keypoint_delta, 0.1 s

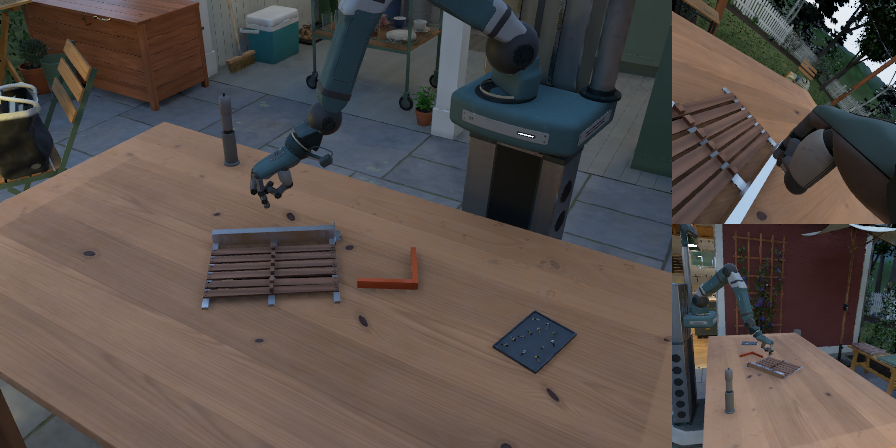R -166 755 1223, -14 99 -3, -96 -14 -23, 0, tips 21 44 80, 17 48 124, 6 43 74. Base. Camera 880, -1 55 83, 100 1 0

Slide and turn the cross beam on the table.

R489500489498500498498500498t500500500i500500500m500500500 B500500500
